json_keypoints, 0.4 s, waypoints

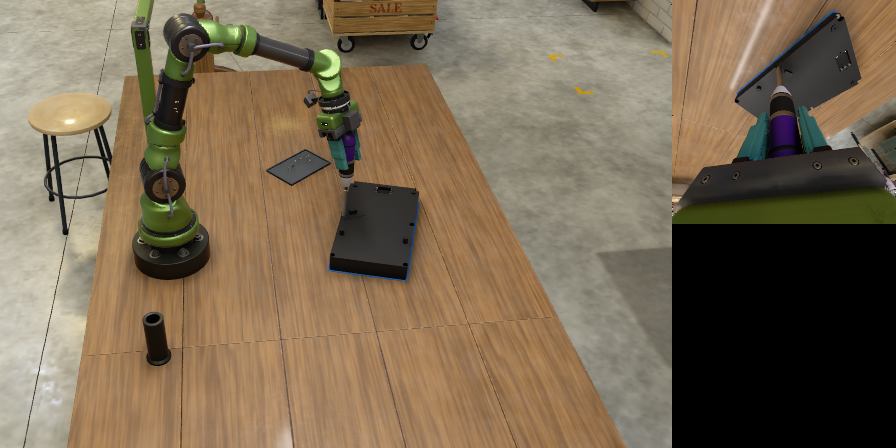R 404 52 961, 22 -19 -96, 71 71 2, 40. Camera 143 -1389 1902, 13 78 -61, 99 -14 3
{"arm": {"points": [378.1, 74.6, 1075.5, 383.1, 30.5, 960.1, 425.3, 72.6, 961.2]}}

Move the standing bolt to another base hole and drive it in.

{"arm": {"points": [378.4, 75.1, 1081.3, 387.0, 34.0, 966.1, 422.1, 69.0, 966.9]}}
